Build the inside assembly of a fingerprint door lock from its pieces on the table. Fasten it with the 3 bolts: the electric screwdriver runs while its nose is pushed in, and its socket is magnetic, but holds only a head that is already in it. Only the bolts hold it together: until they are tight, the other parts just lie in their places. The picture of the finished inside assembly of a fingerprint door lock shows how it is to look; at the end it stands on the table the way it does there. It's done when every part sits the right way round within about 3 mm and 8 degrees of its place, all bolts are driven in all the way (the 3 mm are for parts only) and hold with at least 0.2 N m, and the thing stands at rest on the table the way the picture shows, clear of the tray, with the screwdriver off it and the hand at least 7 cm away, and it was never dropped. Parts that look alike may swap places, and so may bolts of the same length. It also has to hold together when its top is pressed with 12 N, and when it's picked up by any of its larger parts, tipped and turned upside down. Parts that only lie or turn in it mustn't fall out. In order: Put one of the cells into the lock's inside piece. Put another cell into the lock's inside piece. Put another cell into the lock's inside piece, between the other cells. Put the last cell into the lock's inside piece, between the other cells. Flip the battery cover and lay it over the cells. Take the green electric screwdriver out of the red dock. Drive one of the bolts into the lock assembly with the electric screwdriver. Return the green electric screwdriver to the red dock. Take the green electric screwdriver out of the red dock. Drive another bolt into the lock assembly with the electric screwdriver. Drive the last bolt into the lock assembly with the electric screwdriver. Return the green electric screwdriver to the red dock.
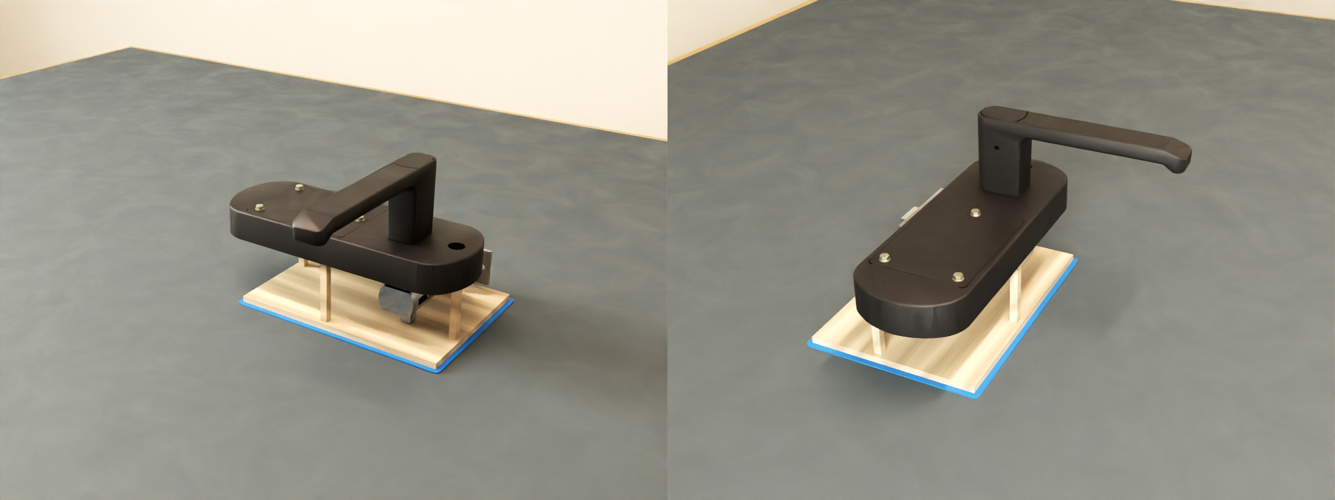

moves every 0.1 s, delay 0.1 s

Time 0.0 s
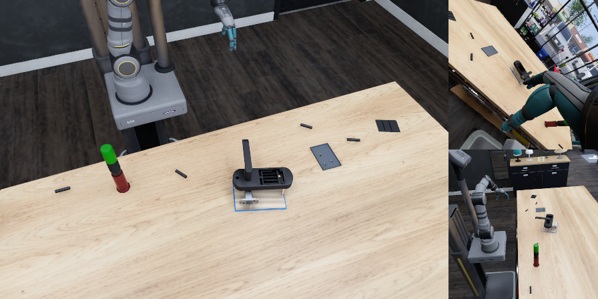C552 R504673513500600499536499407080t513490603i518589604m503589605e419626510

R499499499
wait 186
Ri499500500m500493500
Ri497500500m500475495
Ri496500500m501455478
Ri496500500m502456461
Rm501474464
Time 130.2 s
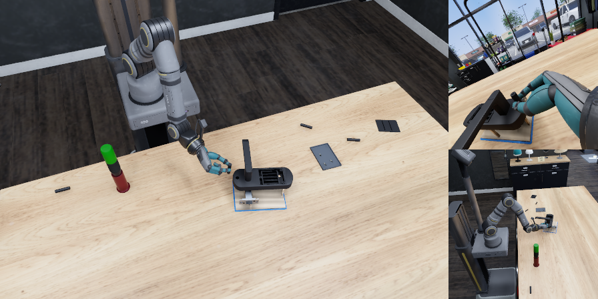C552 R503729411592539490488502401002t513527604i514547606m506537556e451642472

R481509489509498529500
R484510489508498530500
R487509491507498531500
R488510493506498531500
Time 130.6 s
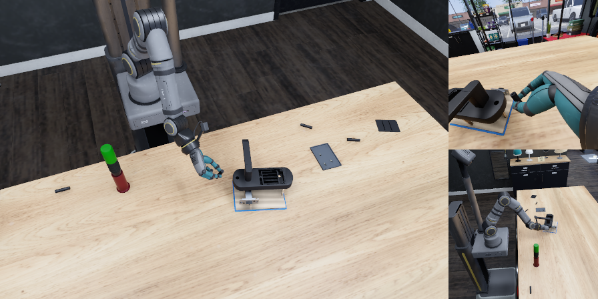C552 R495733408574568498489509401002t513527604i514547606m506537556e446637477

R489509494505498531500
R489510495504498532500
R489510496504498532500
R489510499503498532500e514507500
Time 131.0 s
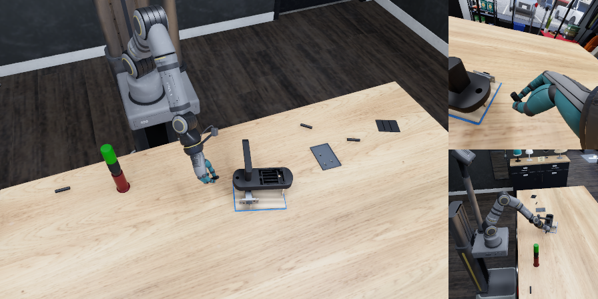C552 R490737406539592504488510401002t513527604i514547606m506537556e448636478

R489510500501499531500
R489513502500500531500
R489515502499500531500e527516499
R490519503499501529500
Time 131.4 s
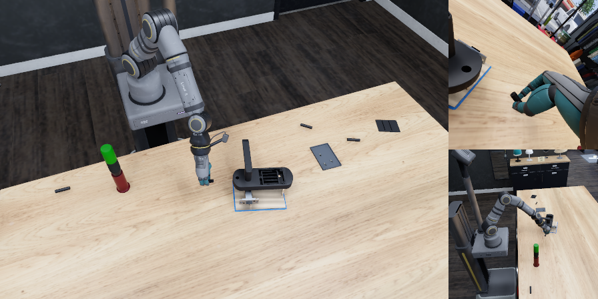C552 R485741406507600506486507401002t513527604i514547606m506537556e453639479

R491522503499501526500
R494524502499501520500
R495524501499500514500
R497520500499500507500
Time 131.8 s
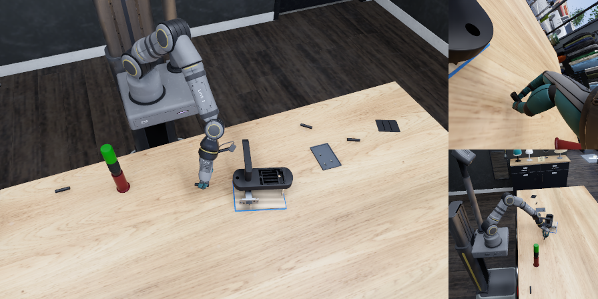C552 R482748407478597505484501401002t513527604i514547606m506537556e462646478

R498516500
R500510500
R500506500t501506499
hold
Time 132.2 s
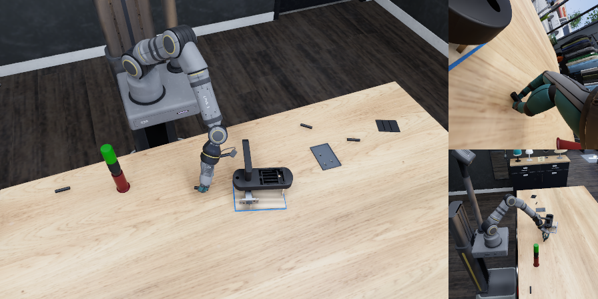C552 R481753407474597504484500401002t513527604i514547606m506537556e466651477

R499501500
hold
hold
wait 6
Rt501505499i500496499
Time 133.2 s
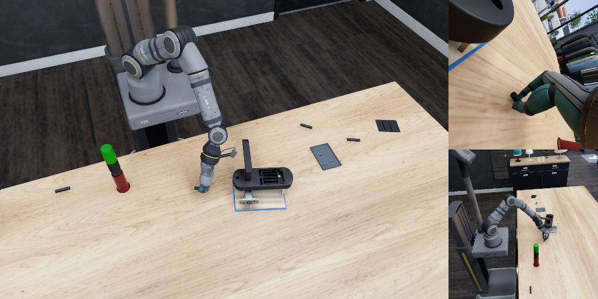C552 R481753407474597504484500401002t513527605i514547606m506537556e467651477

Rt500502500i500499500
Rt500499500i500501500
Rt500499500i500501500
Rt500498500i500502500
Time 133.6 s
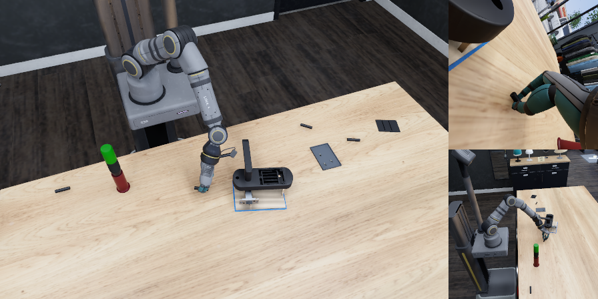C552 R481753407474597504484500401004t513526605i514548606m506537556e467651477

Rt500498500i500503500
Rt500494500i499509500m500500501
Rt500493499i499511499m500499503
Rt500493499i499511499m500500504
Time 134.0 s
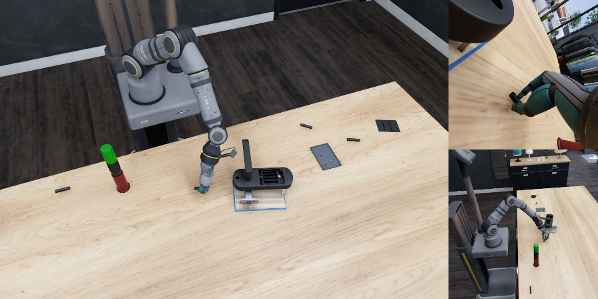C552 R481754407474597504484500401009t513522605i513552605m506537556e467651477

Rt500495499m500500504
Rt500499500i500501500
Rt500503501i500498501m500500502
Rt500504501i500497501
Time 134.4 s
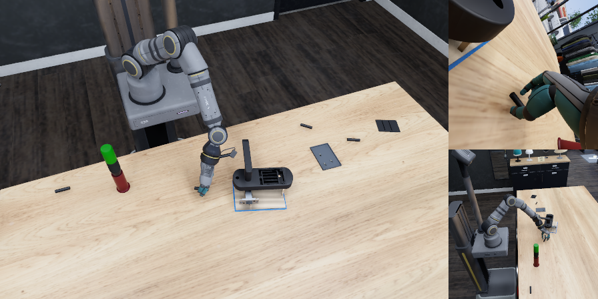C552 R481754407474597504484500401018t513517604i513560605m506536561e467651476

hold
Rt501509498i501493498
Rt501516496i502485496m500500498
Rt500500499i500501500m499500501
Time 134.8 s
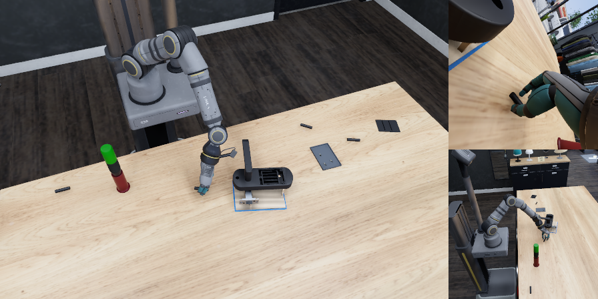C552 R481754407474597504484500401009t513524604i513554604m506536562e467651477

Rt499495501
Rt500492502i499508502
Rt500496501i499503501
hold
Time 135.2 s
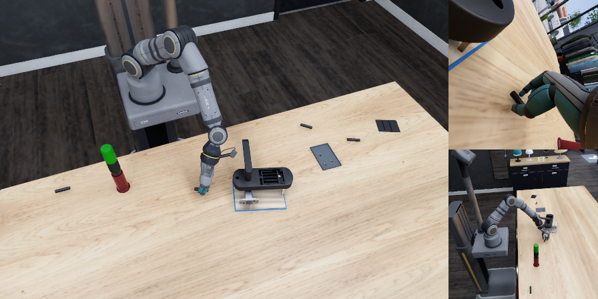C552 R481754407474597504484500401012t513522604i513556605m505536562e467651476

hold
Ri500501500
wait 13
Ri499501500
hold
hold
hold
hold
Ri501500500
hold
hold
hold
Ri499500500
hold
hold
hold
hold
hold
hold
hold
hold
hold
Ri500499500
hold
hold
hold
hold
hold
hold
hold
hold
Ri501500500
hold
hold
hold
hold
Ri499500500
hold
hold
hold
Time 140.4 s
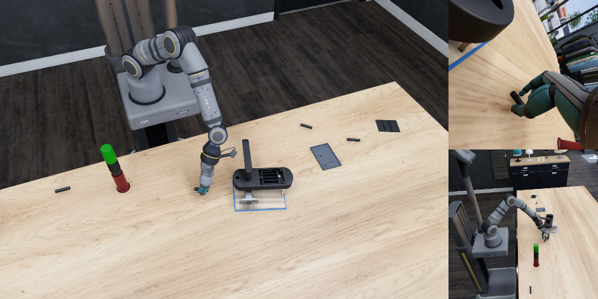C552 R481754407474597504484500401013t513521604i512557605m505536563e467651477

hold
hold
hold
hold
hold
hold
hold
hold
Ri500501500
hold
hold
hold
hold
hold
hold
hold
hold
hold
hold
hold
hold
hold
Ri499500500
hold
hold
hold
Ri501500500
hold
hold
hold
hold
Ri499500500
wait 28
Ri501500500
hold
hold
hold
hold
Ri499500500
hold
hold
hold
hold
hold
hold
hold
hold
hold
hold
hold
hold
hold
hold
hold
hold
R498498499500500499500
R496496500499499497500
R493491500499498493500
R489487500498497488500
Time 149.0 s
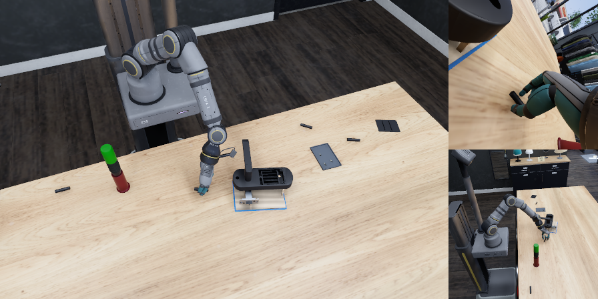C552 R481753407475597504484500401013t513521604i513557605m505536563e466651477

R486486500498497485500
R485489500498497484500
R488497501498497487500
R491505501499498491500
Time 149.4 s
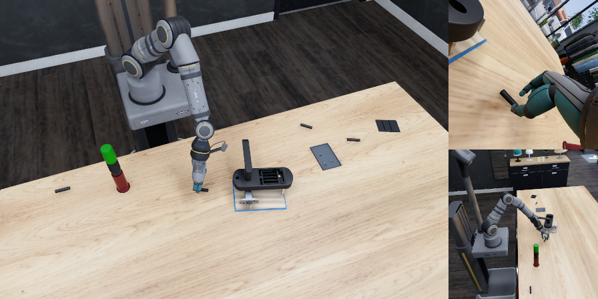C552 R477749407490600501488499401013t513521604i513557605m505536563e462644480

R495511501500499495500
R498512500
R499511500500500499500
R500507500
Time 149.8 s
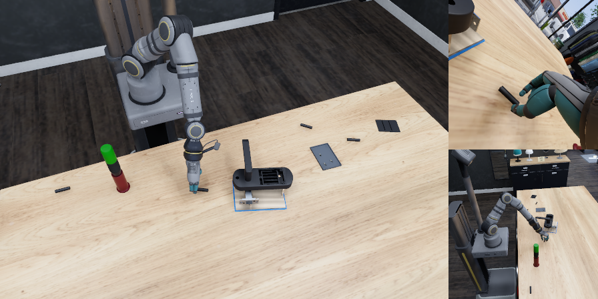C552 R475752408499600500489500401013t513521604i513557605m505536563e464645482

R499504500
hold
hold
hold
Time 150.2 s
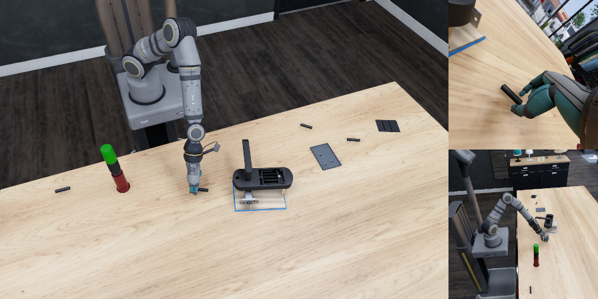C552 R475754408499600499489499401013t513521604i513557605m505536563e466647483

hold
hold
hold
hold
hold
hold
hold
hold
hold
hold
hold
hold
hold
hold
hold
Ri500499500
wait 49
Ri500500499
hold
hold
hold
Rt500501500i500501501
Rt500505500i500498501
hold
Ri500496500
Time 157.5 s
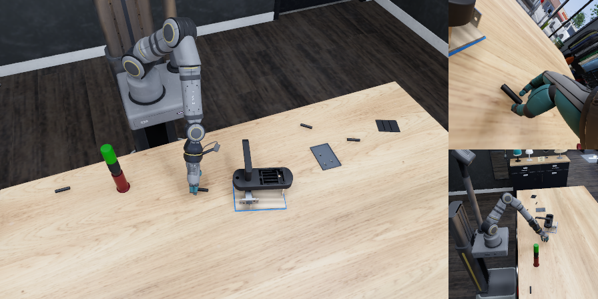C552 R475754408499600500489499401010t513524604i513557605m505536562e466647483

Rt500504500i500494500
Rt500504500i500494500
Rt500504500i501494500
Rt500504500i501493499
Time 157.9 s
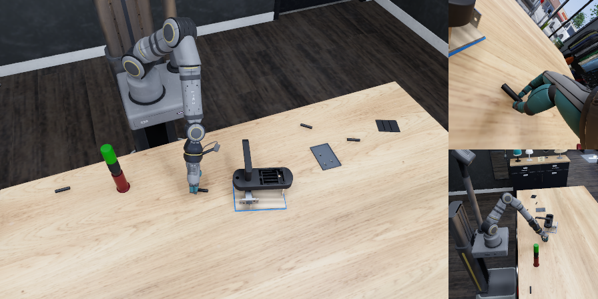C552 R475754408499600499489499401003t513528604i513553606m505536562e466647483

Rt500504500i501493499
Rt500502499i500496498
Rt500505498i501493498m500500498
Rm501500497
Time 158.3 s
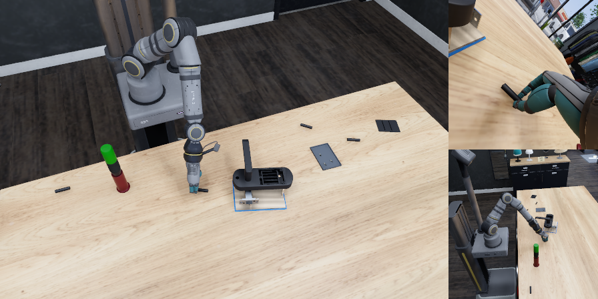C552 R475754408499600499489499401001t513529605i513550606m505536562e466647483

Rt500506498
Rm500500497
Rm500500497
hold
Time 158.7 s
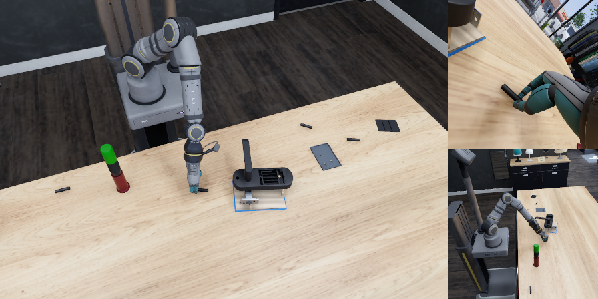C552 R475754408499600499489499401001t513530604i513550606m505537559e466647483

Rm500500498
hold
Rm500501498
Rt501506498
Rm500500499
hold
Rt501505499
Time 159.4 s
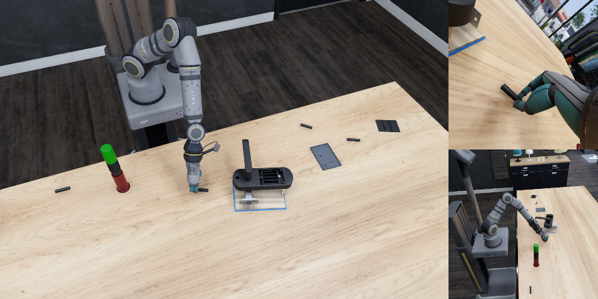C552 R475754408499600499489499401001t513530604i513550606m505537555e466647483

hold
Rt501506499
hold
hold
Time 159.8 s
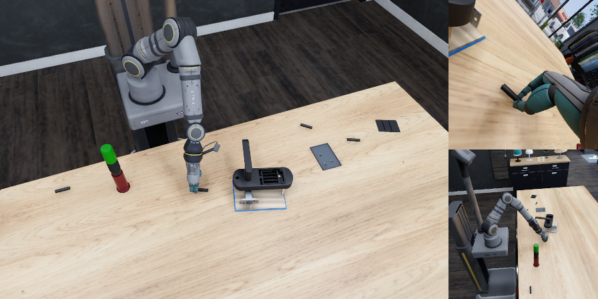C552 R475754408499600499489499401001t513529604i513550606m505537555e466647483

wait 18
R500500499
R500498499
R500495499
R503487498499500499500
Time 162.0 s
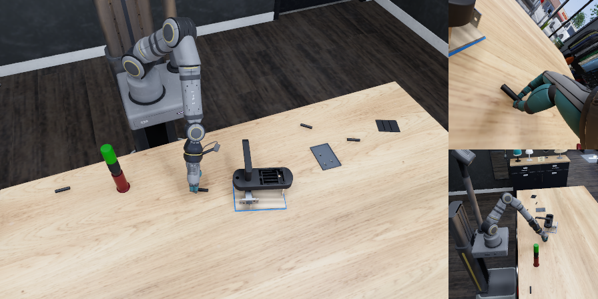C552 R475754408499600500489499401001t513530605i513550606m505537555e466647482

R507478497498499497500t501506498
R514468495496499496500
R521460493495498494500
R529454491493498495500e479482508
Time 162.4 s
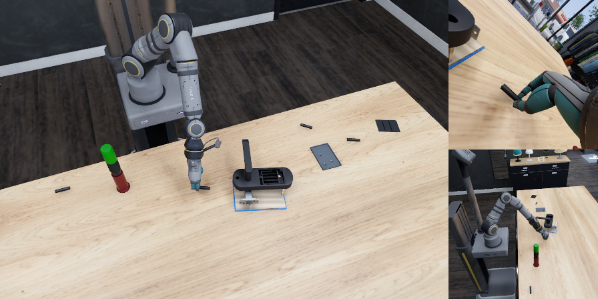C552 R478747407502600497490498401001t513530605i513550606m505537555e462643484

R534451491492497495500
R538451490491497498500
R541452491491496500500
R544455492491496503500
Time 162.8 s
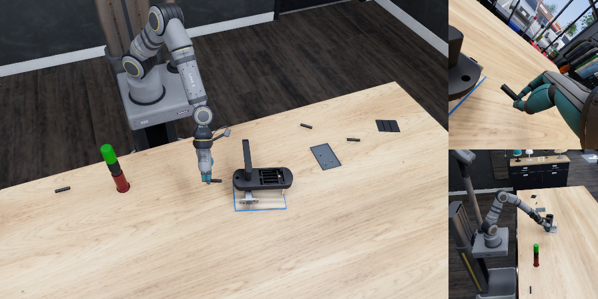C552 R489731403507599488493489401001t513530604i513550606m505537555e456637487

R547458494491496505500
R550464496491496508500
R555470499492497511500
R557482502494497514500
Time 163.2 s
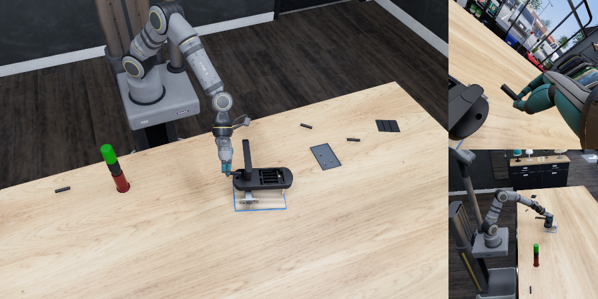C552 R505716401503598478498478402001t513530604i513550606m505537555e458638488

R557495504496497515500
R552512507497497515500
R546525508499497515500
R536534508500497513500
